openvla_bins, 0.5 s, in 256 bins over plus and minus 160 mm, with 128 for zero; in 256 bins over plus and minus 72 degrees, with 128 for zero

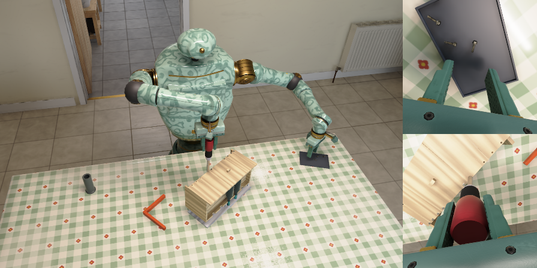R 30 53 1420, -1 76 65, -98 12 -15, 36. L 573 95 1814, -1 75 66, -70 47 -54, 43. Base. Camera 1318, 1 -74 -67

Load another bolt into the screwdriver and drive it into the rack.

127 128 129 128 128 128 0 128 128 128 128 128 128 101 128 128 128
